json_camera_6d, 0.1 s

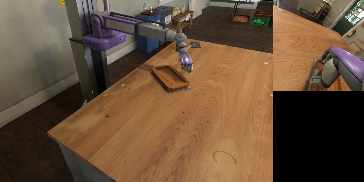R 352 -133 1242, 8 79 60, 20 58 -79, 14, tips 18 25 104, 17 71 105, 6 36 87, -8 32 79, -18 32 70. Base. Camera 698, -2 -82 -58
{"arm": {"position": [0.352, -0.133, 1.242], "rotation": [0.977, -0.186, 0.107, 0.197, 0.581, -0.789], "gripper": 0.014, "thumb": [0.018, 0.025, 0.104], "index": [0.017, 0.071, 0.105], "middle": [0.006, 0.036, 0.087], "ring": [-0.008, 0.032, 0.079], "little": [-0.018, 0.032, 0.070]}, "base": [0.000, 0.000, 0.000]}

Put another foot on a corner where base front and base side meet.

{"arm": {"position": [0.357, -0.171, 1.277], "rotation": [0.977, -0.185, 0.108, 0.198, 0.585, -0.787], "gripper": 0.014, "thumb": [0.018, 0.025, 0.104], "index": [0.017, 0.071, 0.105], "middle": [0.006, 0.037, 0.087], "ring": [-0.009, 0.032, 0.078], "little": [-0.018, 0.032, 0.071]}, "base": [0.000, 0.000, 0.000]}
